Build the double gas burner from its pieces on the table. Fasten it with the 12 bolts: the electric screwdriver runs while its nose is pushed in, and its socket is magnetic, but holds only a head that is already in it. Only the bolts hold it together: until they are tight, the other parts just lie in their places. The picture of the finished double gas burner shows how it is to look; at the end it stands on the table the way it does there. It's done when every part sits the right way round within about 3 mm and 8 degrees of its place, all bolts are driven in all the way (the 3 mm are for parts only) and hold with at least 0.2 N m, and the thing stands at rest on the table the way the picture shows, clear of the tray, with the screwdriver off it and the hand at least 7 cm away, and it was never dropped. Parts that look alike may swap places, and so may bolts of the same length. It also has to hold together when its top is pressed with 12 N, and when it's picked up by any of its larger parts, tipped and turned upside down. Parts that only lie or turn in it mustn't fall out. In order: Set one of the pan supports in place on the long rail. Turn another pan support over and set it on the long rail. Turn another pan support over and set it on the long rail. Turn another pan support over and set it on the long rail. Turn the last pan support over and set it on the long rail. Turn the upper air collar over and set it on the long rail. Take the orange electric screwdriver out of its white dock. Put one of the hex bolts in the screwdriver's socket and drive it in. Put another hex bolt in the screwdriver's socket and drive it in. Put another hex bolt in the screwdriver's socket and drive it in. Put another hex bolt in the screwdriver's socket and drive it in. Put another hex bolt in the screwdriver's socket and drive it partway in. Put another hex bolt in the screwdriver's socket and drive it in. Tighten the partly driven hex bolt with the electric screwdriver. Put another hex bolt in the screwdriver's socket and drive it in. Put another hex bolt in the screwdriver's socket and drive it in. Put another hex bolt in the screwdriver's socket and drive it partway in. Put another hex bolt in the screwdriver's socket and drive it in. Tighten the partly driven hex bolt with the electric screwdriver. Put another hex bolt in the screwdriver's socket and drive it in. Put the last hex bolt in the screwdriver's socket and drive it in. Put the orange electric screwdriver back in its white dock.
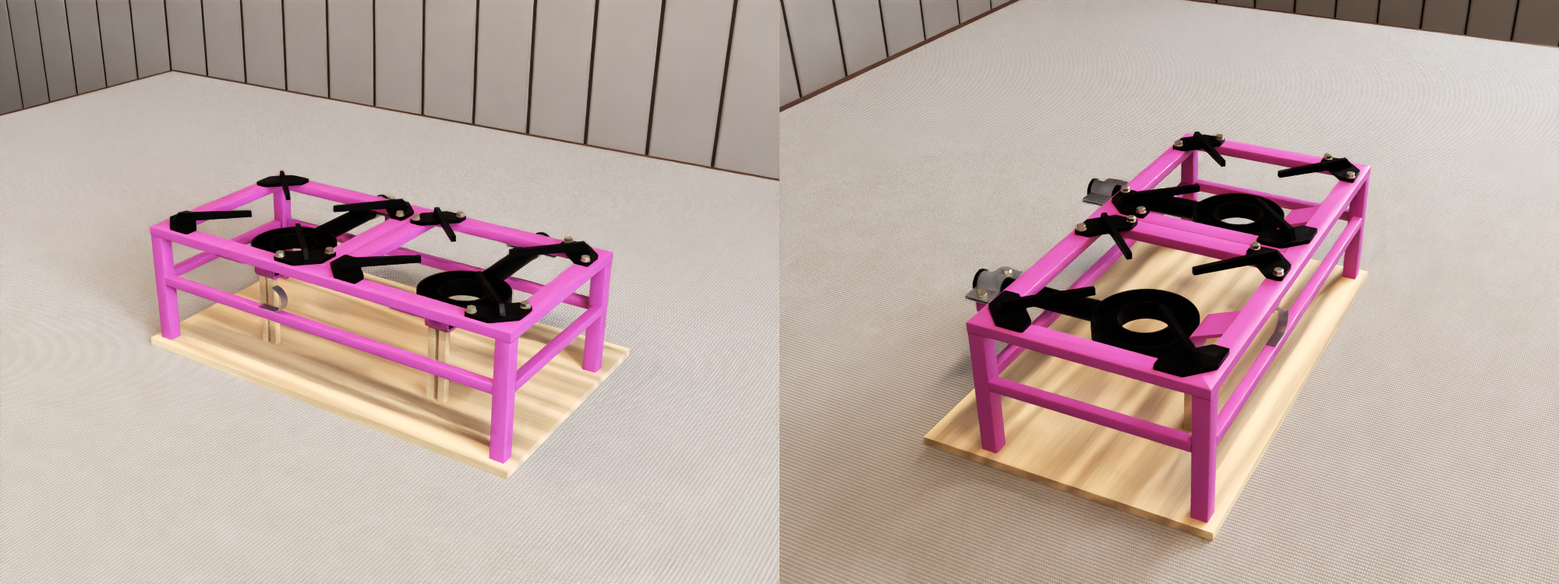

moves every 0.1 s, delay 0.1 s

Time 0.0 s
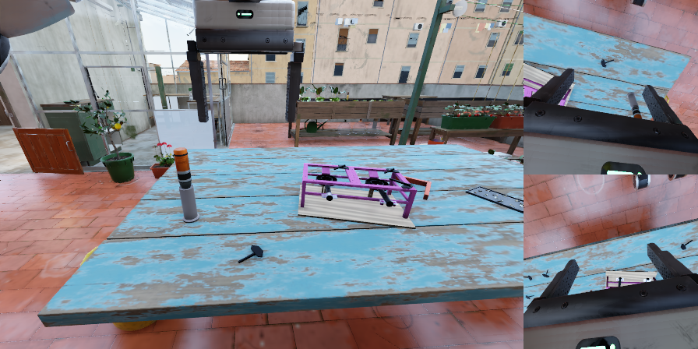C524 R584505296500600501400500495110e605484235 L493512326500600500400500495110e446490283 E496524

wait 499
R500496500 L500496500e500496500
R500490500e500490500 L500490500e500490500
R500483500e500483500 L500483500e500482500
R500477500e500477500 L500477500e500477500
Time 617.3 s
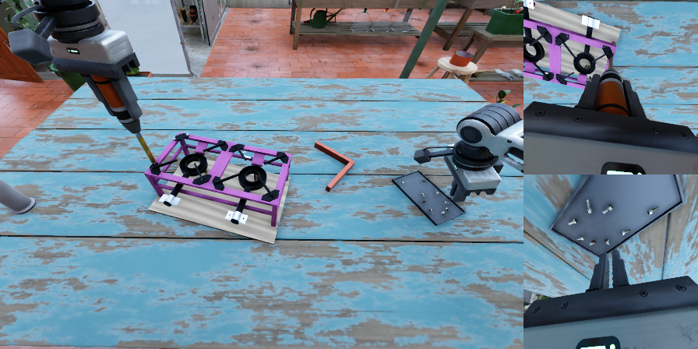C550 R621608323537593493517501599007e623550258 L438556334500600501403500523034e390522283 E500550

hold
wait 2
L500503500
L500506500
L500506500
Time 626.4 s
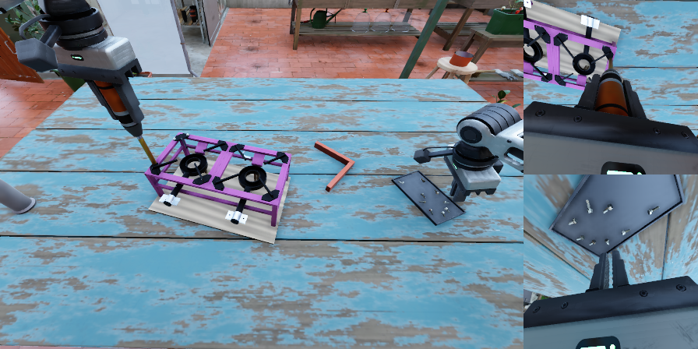C550 R621608323537593493517500599007e623550258 L438558334500600501403500523034e390523283 E500550

hold
hold
hold
hold
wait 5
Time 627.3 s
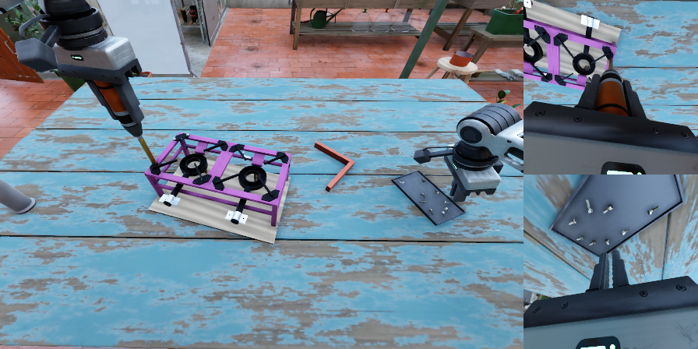C550 R621608323537593493517500599007e623550258 L438558334500600501403500523034e390523283 E500550

hold
hold
hold
hold
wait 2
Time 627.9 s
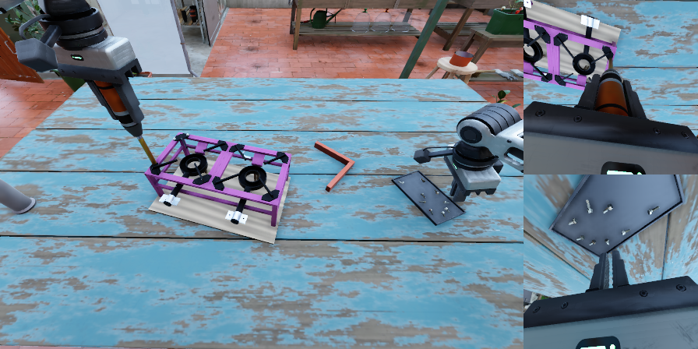C550 R621608323537593493517500599007e623550258 L438558334500600501403500523034e390523283 E500550

hold
hold
hold
hold
hold
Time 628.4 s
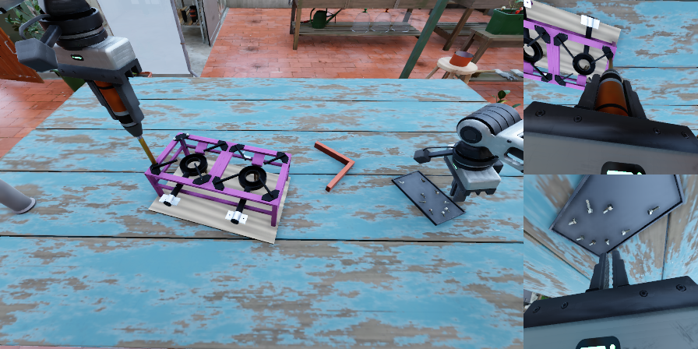C550 R621608323537593493517500599007e623550258 L438558334500600501403500523034e390523283 E500550

hold
hold
hold
hold
hold
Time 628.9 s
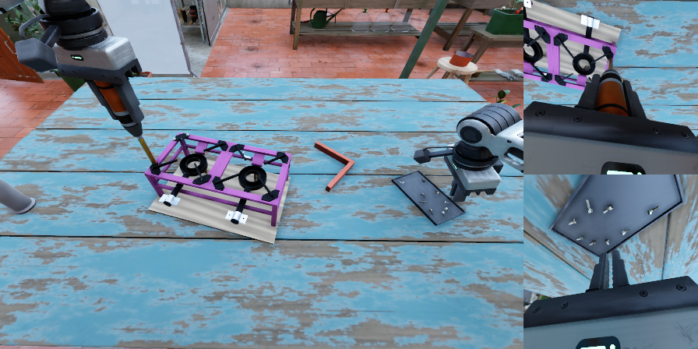C550 R621608323537593493517500599007e623550258 L438558334500600501403500523034e390523283 E500550

hold
hold
hold
hold
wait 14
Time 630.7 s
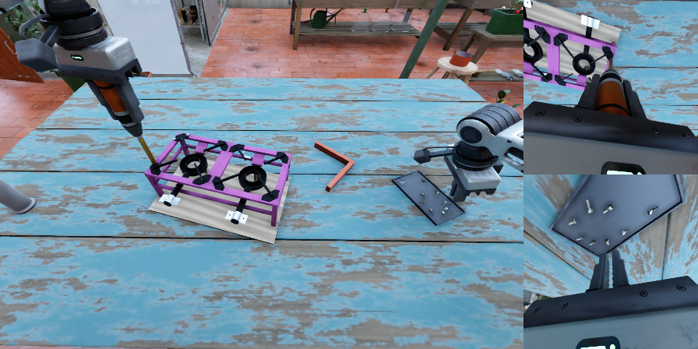C550 R621608323537593493517500599007e623550258 L438558334500600501403500523034e390523283 E500550

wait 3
R500501500 L500503500
R500503500500499499500 L500501500
R500506500500498499500 L500498500
R500509500500497500500 L500495500
R500510499 L500491500
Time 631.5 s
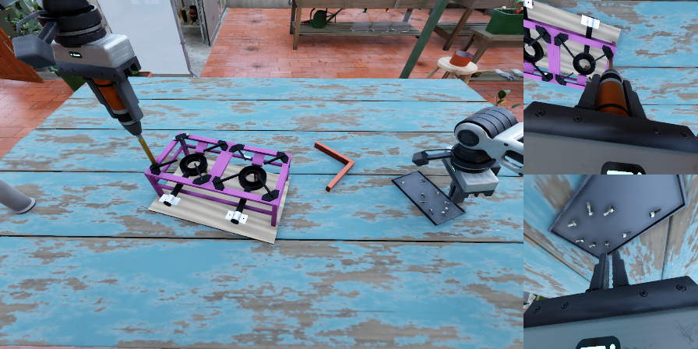C550 R621609323538592494515500599007e623550258 L438557334500600501403500523034e390522283 E500550

R500508499 L501484500
R500507500 L501480500
R500506500 L501484501
L500489502
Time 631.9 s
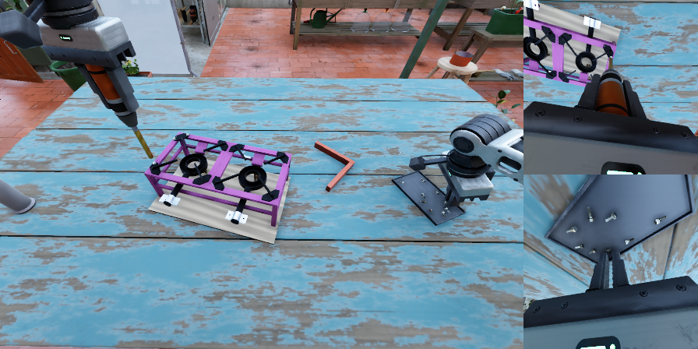C550 R621613323538592494514500599007e622551258 L438552334500600500403500523034e391520284 E500550

L500494501
R500501500500499500493
hold
R501500500500500500500
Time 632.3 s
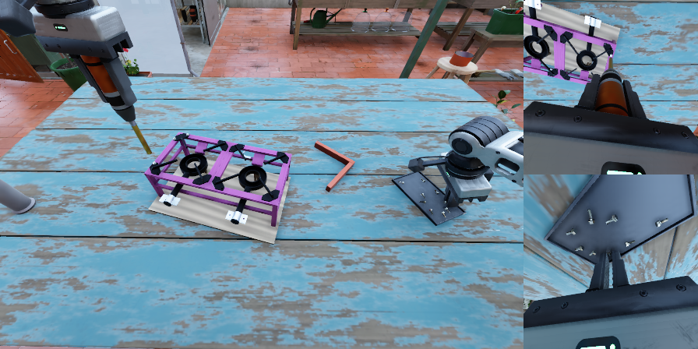C550 R621613323538592495513500599002e622552258 L438550335500600501403500523034e392519284 E500550

L500499500
hold
hold
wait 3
Re494518495 Le506524508
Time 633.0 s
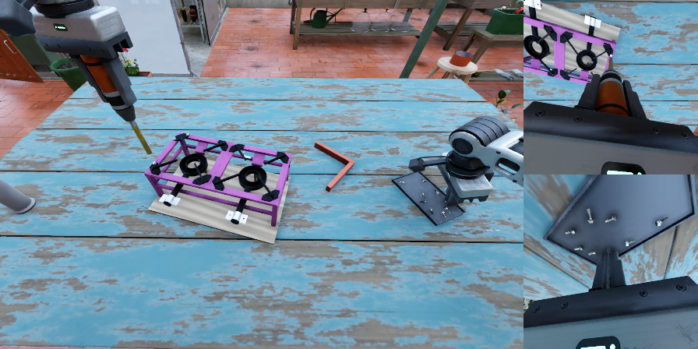C550 R621613323538592495513500599002e622552258 L438550335500600501403500523034e392519284 E500550

hold
hold
hold
hold
hold
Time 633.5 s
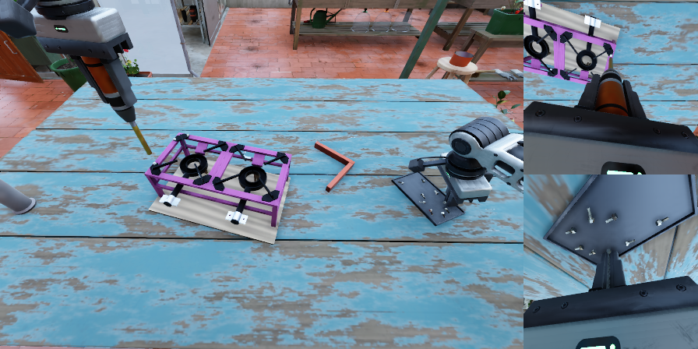C550 R621614323538592494513500599002e621556257 L438550335500600501403500523034e393526286 E500550

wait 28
R499498500 L506499499e501496501
R499495500500500501500 L513499498500499500500e503491502
R493491499499499503500 L523499496500498500500e507486505
R485489499498498506500 L533498495500497500500e512483508
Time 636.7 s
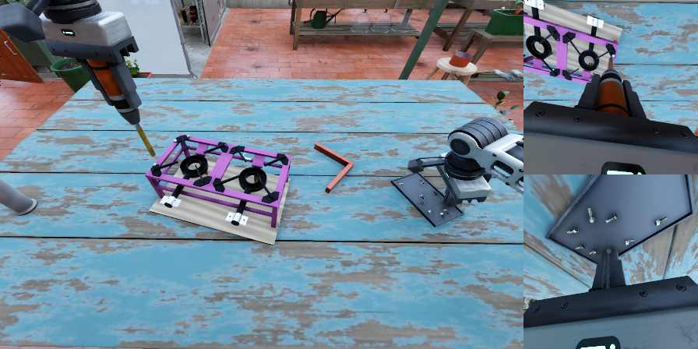C550 R620614323538593495513500599002e621557257 L441551334500600501403500523034e394525287 E500550

R474487499496497510500 L544496494500496500500e518476512
R464488499494497514500 L551497493500495500500e523472514
R455490499494495518500 L553497492500495499500e527472514
R449492498494494521500e493505511 L552499492500495499500
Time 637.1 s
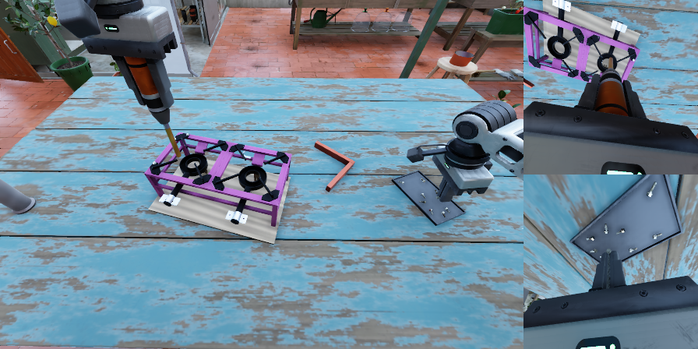C550 R610607322525596491509507599002e620556259 L458549332500600500401500517034e402514292 E500550

R445492498494494523500e494503512 L552498491500495500500
R443491498494494523500e493501513 L554498491500496500500
R444492498495494523500e493501512 L555497491500496499500
R444492498496494524500 L555496491500495499500
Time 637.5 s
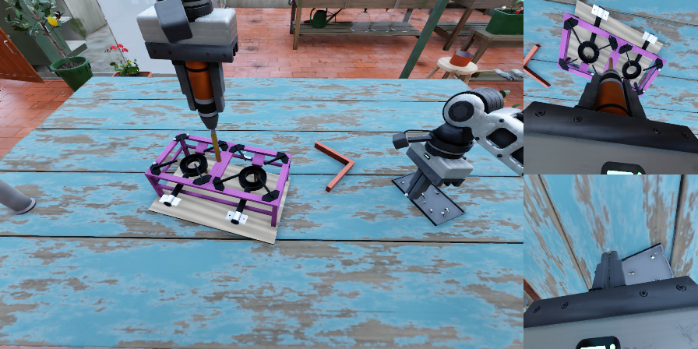C550 R587604321495598483496517598002e617557264 L481549328500600500401500510034e417509299 E500550

R444492498497494524500 L555496490500495500500
R444491499498495524500 L555497490500495500500e548492506
R446490499498495524500 L552499491501496500500
R447490499499495524500 L549501492501496499500
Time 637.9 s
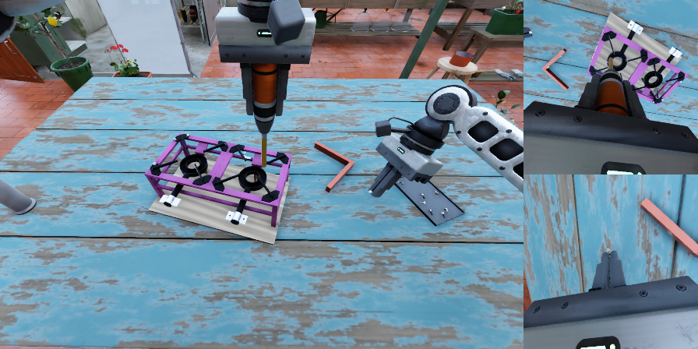C550 R563601321463590477481517597002e612562268 L505548324500600499400500503034e437506303 E500550

R447490500500496523500 L541502493500496499500
R448490500500496523500 L532503494500497499500
R453491500501497521500 L520503497
R460492501501498518500 L509503500500499500500
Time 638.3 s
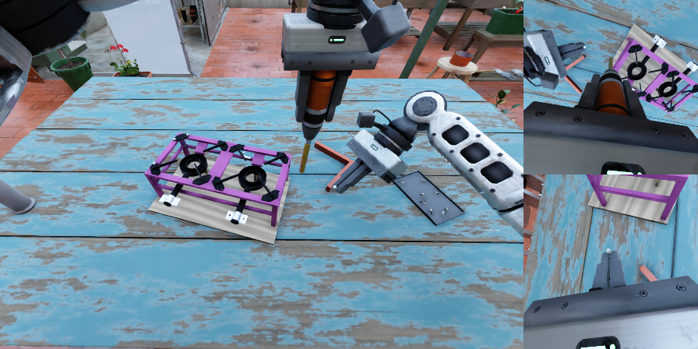C550 R540596321437572472469510595002e604570271 L522549321500600500400500497034e453505303 E500550

R471493500501498514500 L503502501
R481495500501499509500
R490497499500500505500
hold
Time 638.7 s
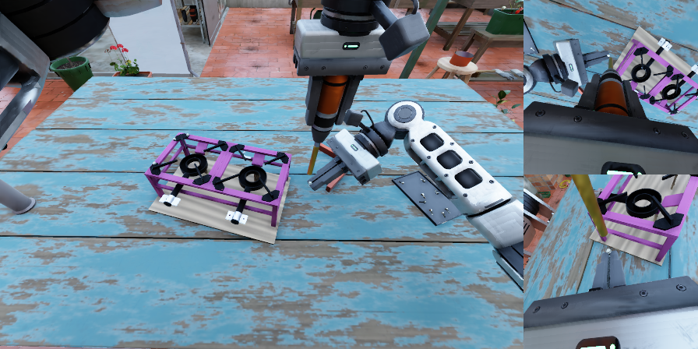C550 R527593321424558471465501594002e599575272 L525550321500600500400500496034e456506303 E500550

R500500500
hold
hold
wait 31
L499505500
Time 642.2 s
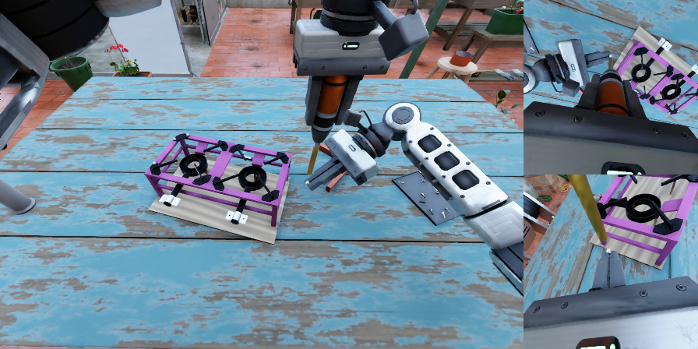C550 R526593321423556471466501594002e598575272 L525550321500600500400500496034e456506303 E500550

L499512499
L499514499
L500512499
L500508500
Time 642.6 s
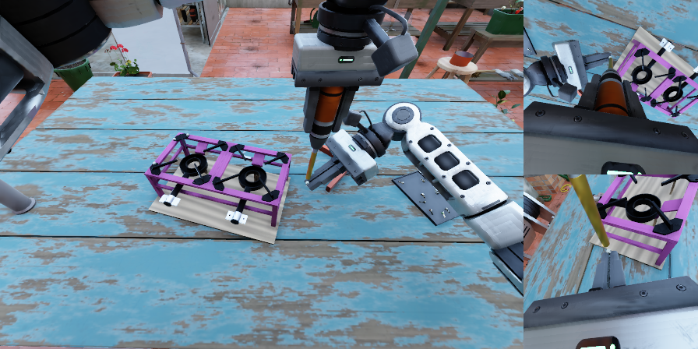C550 R526593321423556471466501594002e598575272 L525555320500600500400500496034e455508304 E500550

L500506500
R500499500 L500503500500503500500
L500502500500506500500
L500501500500508500500
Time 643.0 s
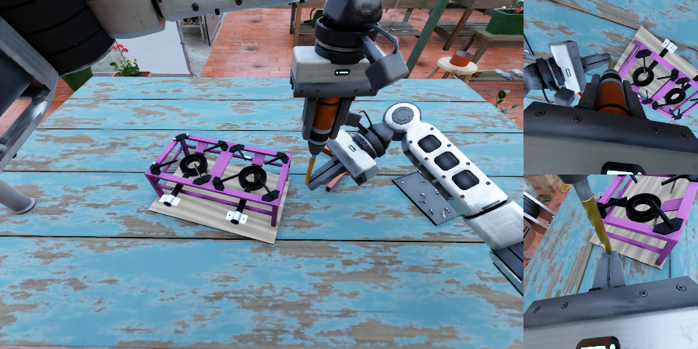C550 R526593321423557471466501594002e598575272 L525558321500600500400500498034e455510304 E500550

L500501499500510500500
L500501499500511500500
L500501500500512500500
L500501500500512500500
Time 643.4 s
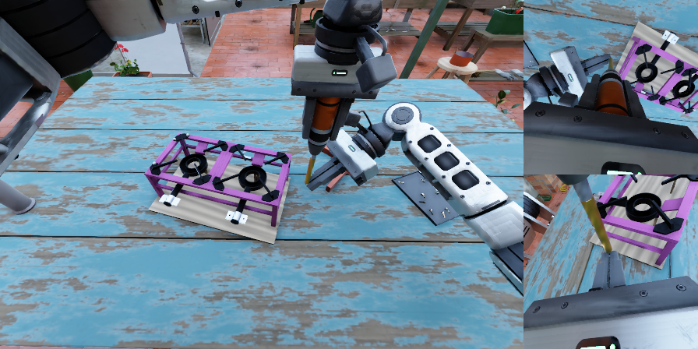C550 R526593321423557471466501594002e598575272 L525558320500600500401500512034e455510305 E500550

L500501500500512500500
L500501499500511500500
L500501500500511500500
L500501500500508500500
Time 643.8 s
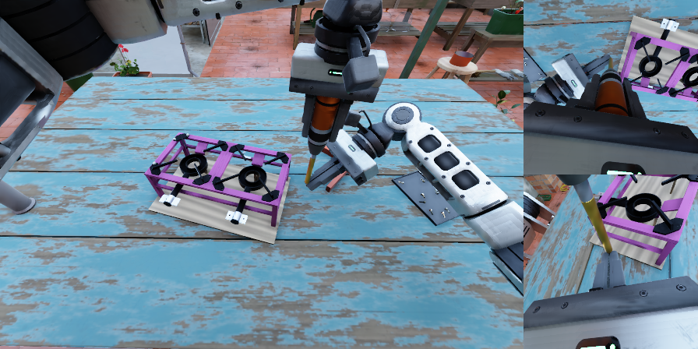C550 R526593321423557471465501594001e598575272 L525558321501600500404500529034e455511305 E500550

hold
L500500500
hold
Le505530505
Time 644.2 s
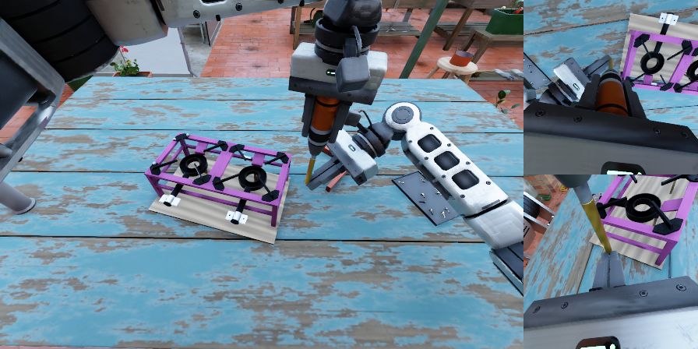C550 R526593321423557471466501594002e598575272 L525558320501600500407501536034e455511305 E500550

hold
hold
hold
hold
